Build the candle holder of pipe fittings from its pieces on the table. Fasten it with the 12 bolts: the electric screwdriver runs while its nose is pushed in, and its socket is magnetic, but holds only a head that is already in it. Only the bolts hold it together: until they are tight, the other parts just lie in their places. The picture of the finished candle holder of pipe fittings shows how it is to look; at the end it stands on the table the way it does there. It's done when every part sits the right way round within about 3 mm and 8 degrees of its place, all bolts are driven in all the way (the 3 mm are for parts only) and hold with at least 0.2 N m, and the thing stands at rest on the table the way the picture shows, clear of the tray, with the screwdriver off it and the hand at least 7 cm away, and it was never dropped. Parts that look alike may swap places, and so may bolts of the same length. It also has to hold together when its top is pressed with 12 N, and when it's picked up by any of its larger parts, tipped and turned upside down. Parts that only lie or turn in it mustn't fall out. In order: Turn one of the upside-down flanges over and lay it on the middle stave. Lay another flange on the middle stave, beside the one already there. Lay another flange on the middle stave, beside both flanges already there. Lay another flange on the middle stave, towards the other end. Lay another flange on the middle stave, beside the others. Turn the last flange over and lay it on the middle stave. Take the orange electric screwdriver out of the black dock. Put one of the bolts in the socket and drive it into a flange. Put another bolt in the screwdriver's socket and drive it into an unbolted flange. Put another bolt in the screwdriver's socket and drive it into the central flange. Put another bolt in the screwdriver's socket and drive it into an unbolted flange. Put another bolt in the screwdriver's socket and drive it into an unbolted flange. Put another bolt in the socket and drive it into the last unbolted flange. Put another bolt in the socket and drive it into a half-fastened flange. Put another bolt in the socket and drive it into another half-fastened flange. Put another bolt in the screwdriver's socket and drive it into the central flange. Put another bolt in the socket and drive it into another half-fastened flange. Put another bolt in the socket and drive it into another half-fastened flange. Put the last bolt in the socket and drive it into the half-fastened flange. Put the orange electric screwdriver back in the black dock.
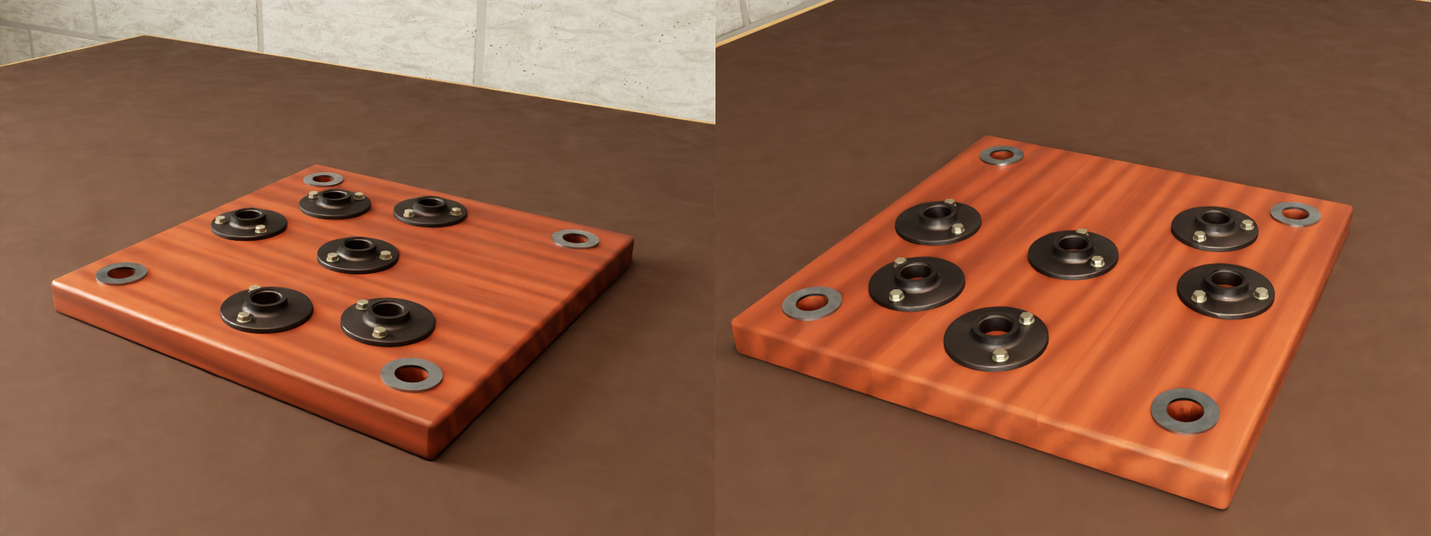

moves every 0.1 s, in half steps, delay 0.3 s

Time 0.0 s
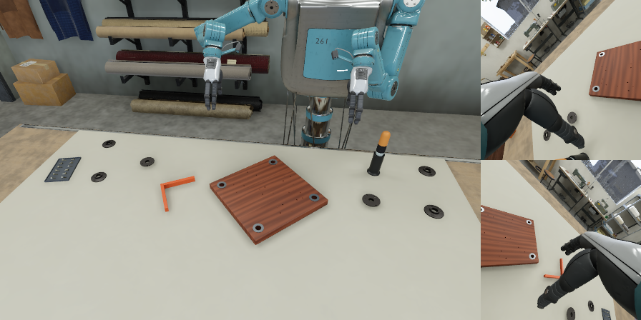C539 R475625484500600499482499402096t515488623i521606624m504606625e463596576 L588627460500600500518500598096t515512623i521394624m504394625e633632510

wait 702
B500498500
B498491500
B495478500
B493464500
B491453500
B489446499
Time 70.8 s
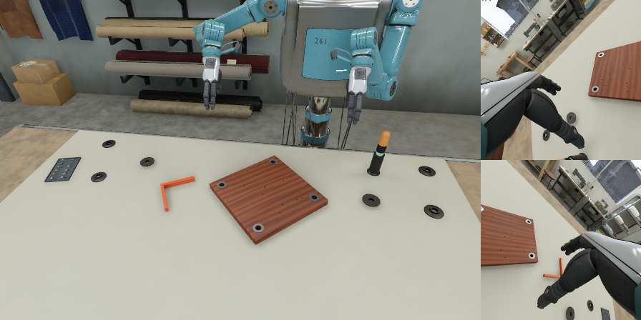C539 R474625484500600499482499402096t515488623i521606624m504606625e461596577 L586628461500600500518500598096t515512623i521394624m504394625e632632511

B488443499
B488444500
B489448500
B490454500
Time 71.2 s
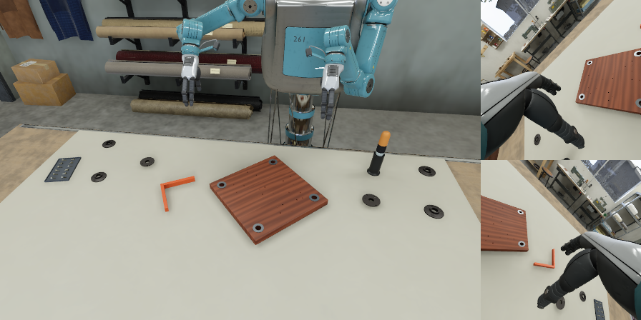C539 R452625493500600499482499402096t515488623i521606624m504606625e443596584 L565628469500600500518500598096t515512623i521394624m504394625e614632518

B493464500
B496477500
B498491500
hold
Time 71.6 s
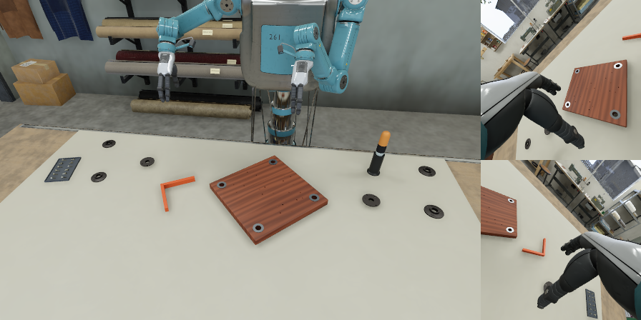C539 R431625502500600499482499402096t515488623i521606624m504606625e421596593 L543627478500600500518500598096t515512623i521394624m504394625e591632527

hold
hold
hold
hold
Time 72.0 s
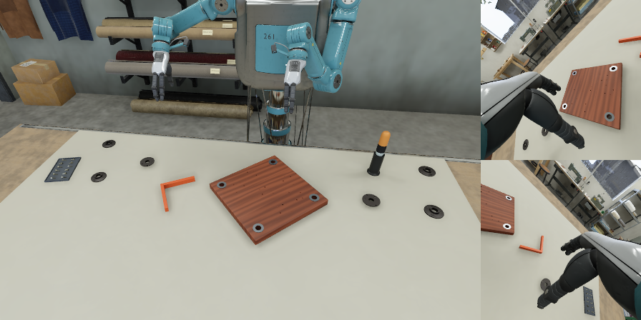C539 R428625503500600499482499402096t515488623i521606624m504606625e415596596 L540627479500600500518500598096t515512623i521394624m504394625e585632530

hold
hold
hold
hold
